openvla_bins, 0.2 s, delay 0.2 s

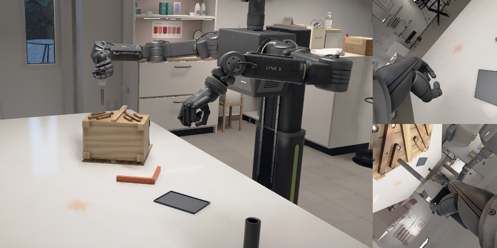R -334 -178 1768, -42 41 -81, 90 31 -31, 0, tips 14 39 102, 16 47 104, 5 28 97, -11 39 103, -24 39 91. L 19 10 1317, -4 97 26, 95 -4 31, 4, tips 14 -28 90, 15 -51 92, 5 -37 62, -8 -34 56, -18 -33 50. Base. Camera 622, 4 -97 -26

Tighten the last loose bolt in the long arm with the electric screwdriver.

131 132 134 128 128 128 0 128 128 128 128 128 128 128 128 128 128 128 128 128 128 128 128 128 128 128 128 128 11 128 128 128 128 128 128 128 128 128 128 128 128 128 128 128 128 128 128
